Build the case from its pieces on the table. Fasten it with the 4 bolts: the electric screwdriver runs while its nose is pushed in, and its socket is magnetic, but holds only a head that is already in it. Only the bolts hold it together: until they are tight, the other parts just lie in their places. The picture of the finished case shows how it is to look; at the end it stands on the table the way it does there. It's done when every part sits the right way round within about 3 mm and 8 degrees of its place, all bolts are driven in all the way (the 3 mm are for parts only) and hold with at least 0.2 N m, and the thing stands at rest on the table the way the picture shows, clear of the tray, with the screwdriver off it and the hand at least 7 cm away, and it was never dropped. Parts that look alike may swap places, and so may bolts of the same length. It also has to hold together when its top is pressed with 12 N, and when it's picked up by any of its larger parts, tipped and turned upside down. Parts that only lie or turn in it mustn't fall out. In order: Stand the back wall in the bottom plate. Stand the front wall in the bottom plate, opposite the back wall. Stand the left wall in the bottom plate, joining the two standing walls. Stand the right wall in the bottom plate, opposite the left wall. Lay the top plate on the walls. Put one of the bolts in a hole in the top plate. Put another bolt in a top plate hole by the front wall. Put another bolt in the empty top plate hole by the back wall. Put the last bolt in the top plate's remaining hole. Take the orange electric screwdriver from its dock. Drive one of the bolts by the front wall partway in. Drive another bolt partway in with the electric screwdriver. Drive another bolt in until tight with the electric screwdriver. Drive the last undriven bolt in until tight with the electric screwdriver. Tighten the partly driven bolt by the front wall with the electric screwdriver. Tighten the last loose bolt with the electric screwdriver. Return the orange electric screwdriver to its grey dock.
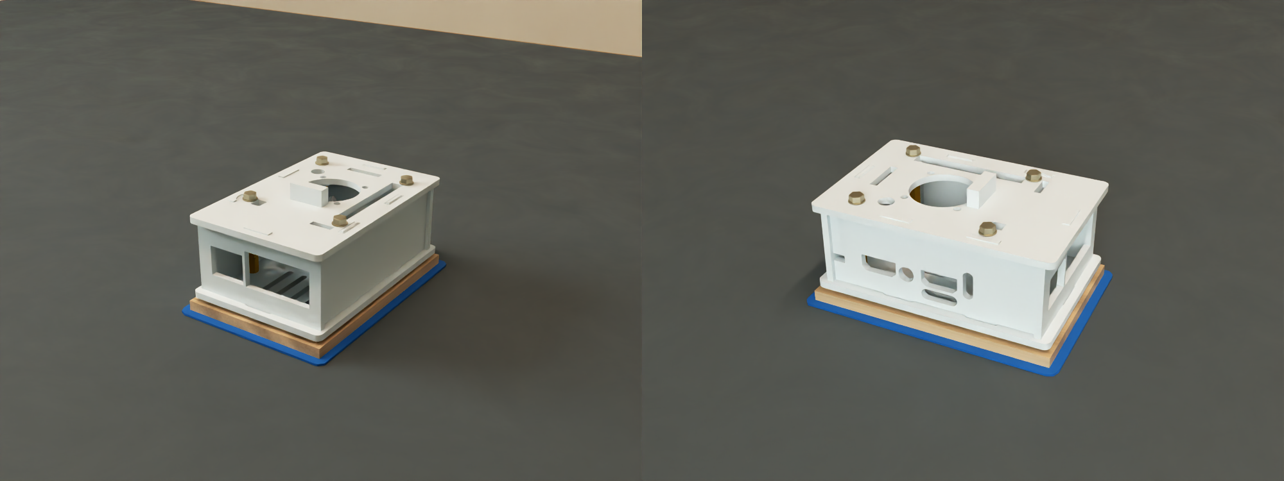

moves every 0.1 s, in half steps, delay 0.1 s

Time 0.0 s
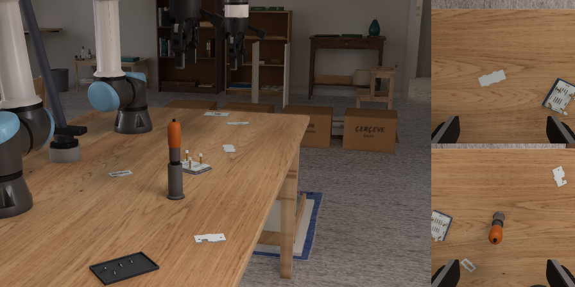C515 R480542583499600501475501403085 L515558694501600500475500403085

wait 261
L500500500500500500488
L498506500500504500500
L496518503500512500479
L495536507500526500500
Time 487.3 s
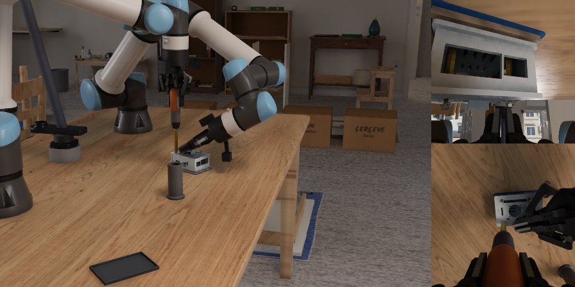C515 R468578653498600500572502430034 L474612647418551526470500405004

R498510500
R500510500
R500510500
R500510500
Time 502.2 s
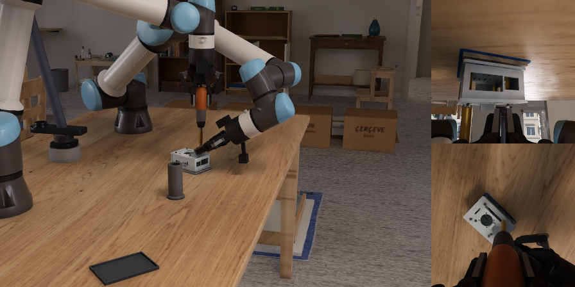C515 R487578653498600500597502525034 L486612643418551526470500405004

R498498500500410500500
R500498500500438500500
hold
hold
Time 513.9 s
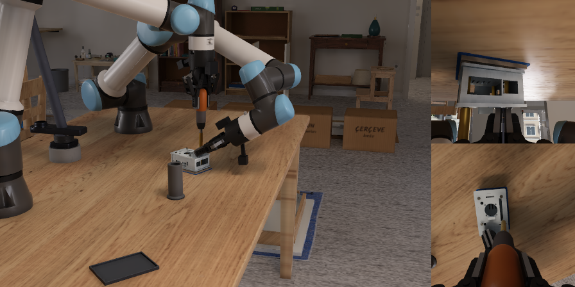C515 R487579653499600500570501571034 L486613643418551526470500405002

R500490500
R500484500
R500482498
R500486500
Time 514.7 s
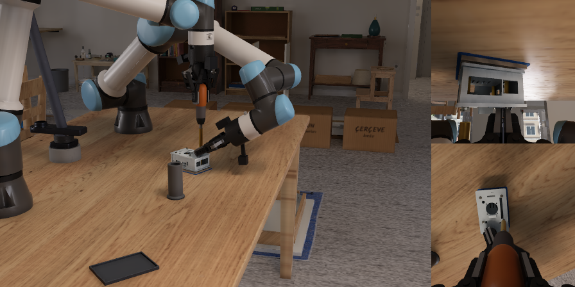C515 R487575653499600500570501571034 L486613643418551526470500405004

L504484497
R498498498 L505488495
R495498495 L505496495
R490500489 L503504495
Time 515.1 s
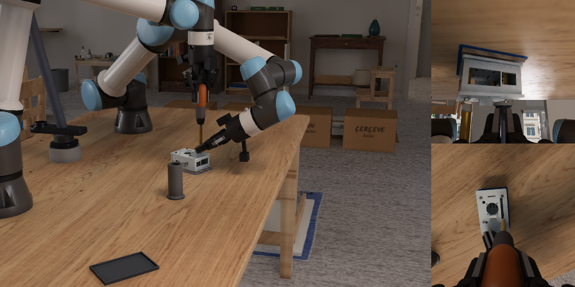C515 R487575652499600500570501571034 L487611642418551526470500405004

R485502484 L502508498
R482500476
R480498473
R480498473
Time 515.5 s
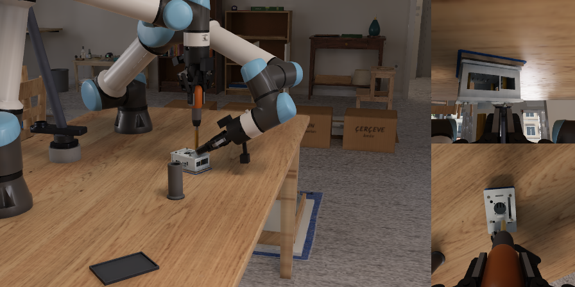C515 R483576648499600500570501571034 L487612642418551526470500405004

R481498479
R484500484
R490500489
R495500493
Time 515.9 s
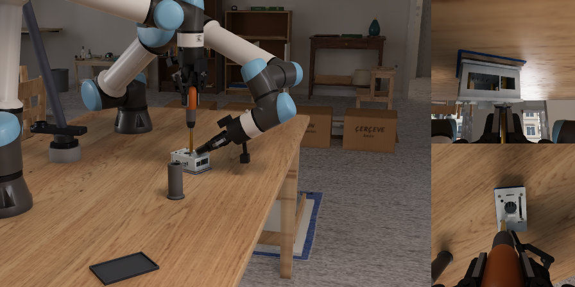C515 R480576644499600500570501571034 L487612642418551526470500405004

hold
hold
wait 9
R500500500
R498504500
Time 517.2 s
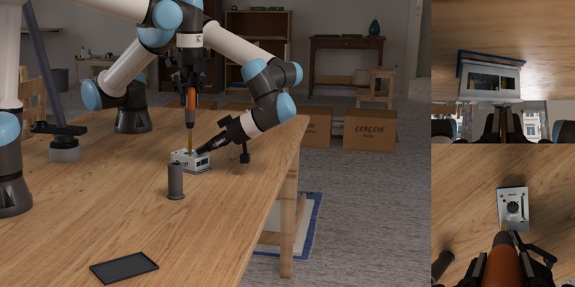C515 R479576644499600500570501571034 L487612642418551526470500405004

R498506500
R500506502
R502506502
R500506500
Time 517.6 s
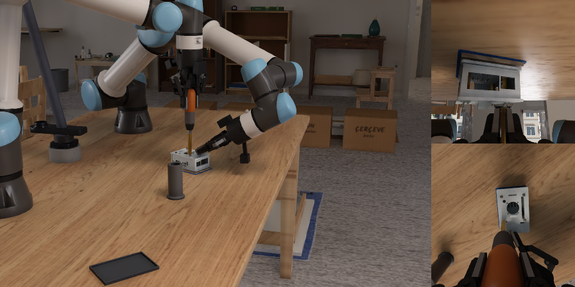C515 R479578644499600500570501571034 L487612642418551526470500405004

R498506498
R500510498
R500512500
R500512500
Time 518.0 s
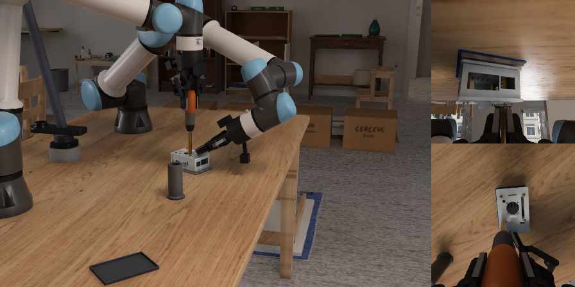C515 R479578644499600500570501571034 L487612642418551526470500405004

R498512500
R500512498
R500512498
hold
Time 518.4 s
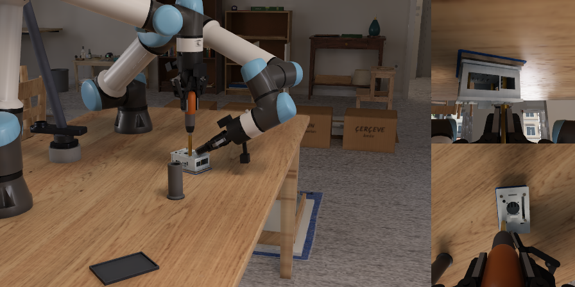C515 R479579644499600500570501571034 L487612642418551526470500405004

R498512500
hold
hold
hold
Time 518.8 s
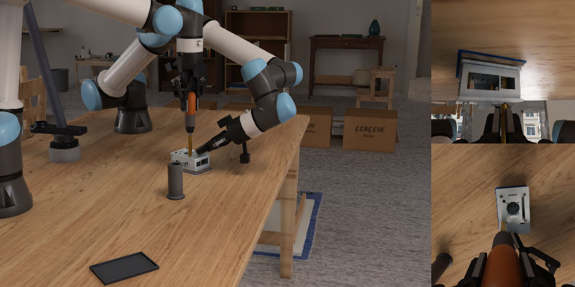C515 R479579644499600500570501571034 L487612642418551526470500405004

hold
hold
hold
hold
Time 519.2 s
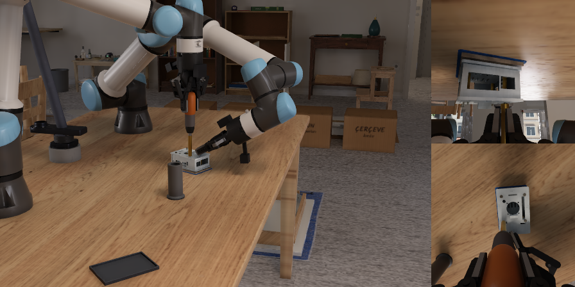C515 R479580644499600500570501571034 L487612642418551526470500405004

hold
hold
hold
hold
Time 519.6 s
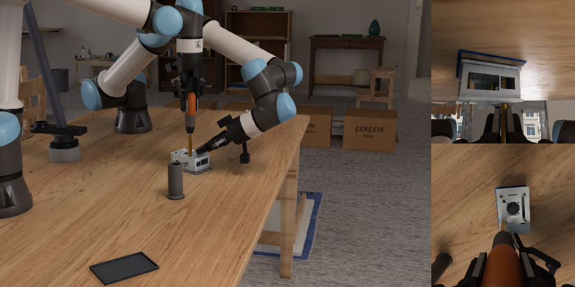C515 R479580644499600500570501571034 L487612642418551526470500405004

hold
hold
hold
hold
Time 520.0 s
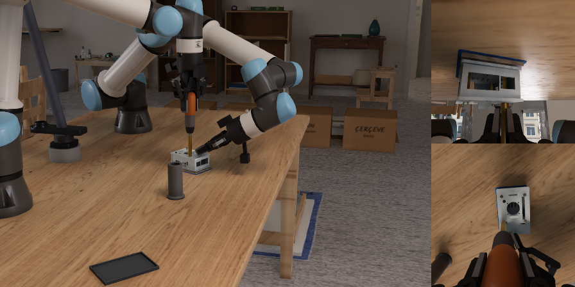C515 R479580644499600500570501571034 L487612642418551526470500405004

hold
hold
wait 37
L500502500
L502504500
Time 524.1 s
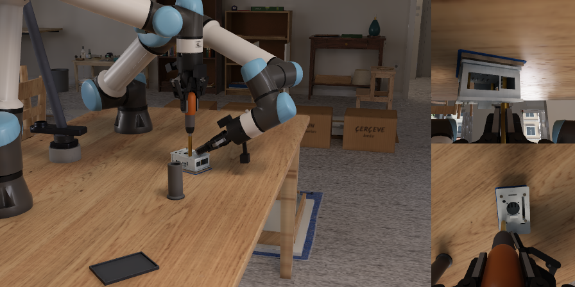C515 R479580644499600500570501571034 L487612642418551526470500405004

L502506500
L500506500
R500506500 L500508500
R500504500 L500506500
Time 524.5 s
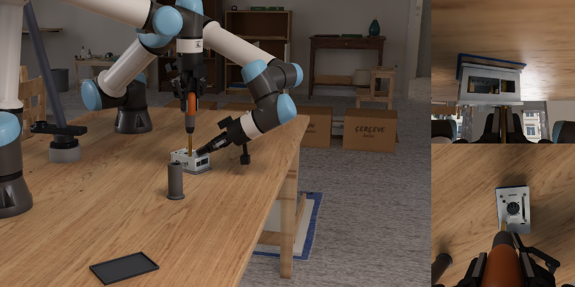C515 R479580644499600500570501571034 L487613642418551526470500405004

R500502500 L500506502
R498500500
R498496500
R498494500
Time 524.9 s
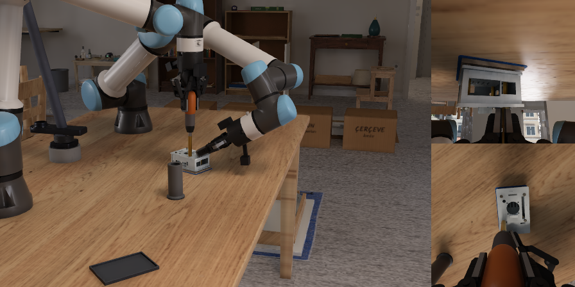C515 R479579644499600499570501571034 L487613642418551526470500405002

R498490500
R500486500
R502486500
R502488500
